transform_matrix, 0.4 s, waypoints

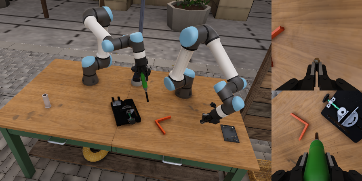R 373 102 312, 12 24 -96, -41 -87 -27, 33. L 466 537 88, -23 -48 -85, -20 88 -44, 4. Camera 1505 226 1048, -79 -12 -60, -18 98 3
right matrix: 0.905 -0.409 0.122 0.373 -0.426 -0.872 0.239 0.102 0.009 -0.268 -0.963 0.312; gripper: 0.033
left matrix: -0.953 -0.198 -0.231 0.466 -0.067 0.876 -0.477 0.537 0.296 -0.439 -0.848 0.088; gripper: 0.004

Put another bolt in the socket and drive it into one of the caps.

right matrix: 0.904 -0.391 0.173 0.393 -0.427 -0.830 0.359 0.199 0.003 -0.399 -0.917 0.311; gripper: 0.024
left matrix: -0.681 -0.670 -0.295 0.469 -0.398 0.678 -0.619 0.470 0.614 -0.304 -0.728 0.096; gripper: 0.000
